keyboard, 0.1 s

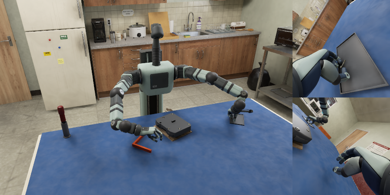R 46 754 986, 58 81 -7, 80 -59 -10, 18, tips 13 24 105, 20 55 105, 5 54 106, -8 34 56. L 604 855 1327, 1 100 0, -1 0 -100, 8, tips 15 -24 90, 15 -54 91, 6 -37 62, -9 -34 56. Base. Camera 1615, -1 44 90, 100 3 0

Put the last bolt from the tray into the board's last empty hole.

L> x4 thumb 0 -1 0 index 0 1 0
